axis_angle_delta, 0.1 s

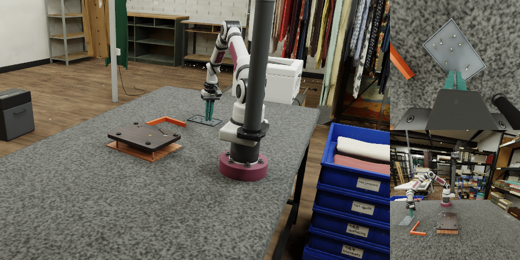R 287 -387 30, 5 -5 -100, -77 -63 -1, 6. Camera -286 1144 587, 36 -86 -36, -92 -40 4

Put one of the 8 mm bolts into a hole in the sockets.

position: 1.2 2.4 2.3; rotation: 0.83 -0.01 -0.55 5.1; gripper: 0.3
